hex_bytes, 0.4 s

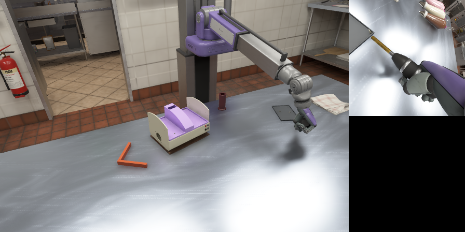R 504 672 862, -43 90 -10, 89 40 -21, 0, tips 36 66 101, 19 31 76, 6 29 74, -8 26 68, -19 29 64. Base. Camera 711, -3 53 84, 100 6 0

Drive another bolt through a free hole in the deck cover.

8288508107EB7FC7D6FFF8008008008008008008008008008008008008027F2801800800800
